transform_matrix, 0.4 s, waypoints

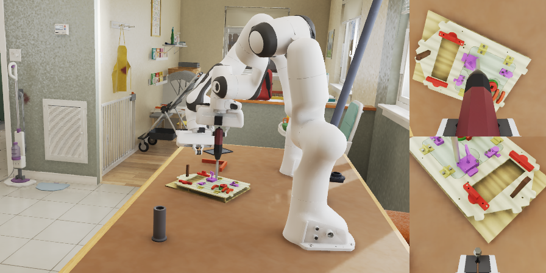R 519 -207 104, -24 64 -73, 91 41 6, 2. L 408 -50 235, 1 -2 -100, -100 0 -1, 34. Camera 208 1623 590, 15 -96 -22, -99 -16 4
right matrix: -0.332 0.911 -0.245 0.519 0.647 0.409 0.643 -0.207 0.686 0.055 -0.725 0.104; gripper: 0.002
left matrix: -0.001 -1.000 0.008 0.408 -1.000 0.001 -0.021 -0.050 0.021 -0.008 -1.000 0.235; gripper: 0.034

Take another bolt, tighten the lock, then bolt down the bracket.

right matrix: -0.219 0.938 -0.267 0.530 0.587 0.346 0.732 -0.137 0.779 0.004 -0.627 0.080; gripper: 0.000
left matrix: 0.000 -1.000 0.002 0.408 -1.000 0.000 -0.015 -0.050 0.015 -0.002 -1.000 0.232; gripper: 0.000
